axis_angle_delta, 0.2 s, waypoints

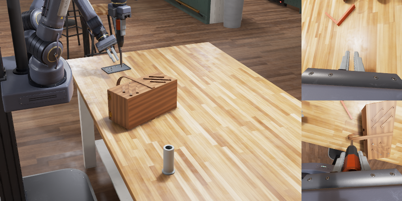R 407 -70 1118, 0 0 -100, 35 -94 0, 32. L 454 224 879, 32 -56 -76, -93 -2 -37, 11. Base. Camera -83 -1859 1673, 30 85 -44, 94 -34 -1

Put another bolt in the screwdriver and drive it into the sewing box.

right position: -1.9 -9.4 -0.9; rotation: -0.01 -0.02 -1.00 15.8; gripper: 0.1
left position: 1.3 9.8 -4.4; rotation: 0.81 0.10 -0.58 31.7
base: 0.0 0.0 0.0
